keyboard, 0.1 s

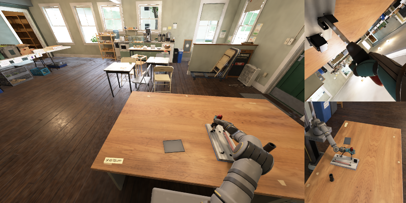R 529 579 585, 45 7 89, -89 9 45, 0, tips 30 54 86, 16 30 60, 5 29 59. Base. Camera 732, 0 59 80, 100 0 0

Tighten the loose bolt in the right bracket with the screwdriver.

> f1 thumb 0 -1 -1
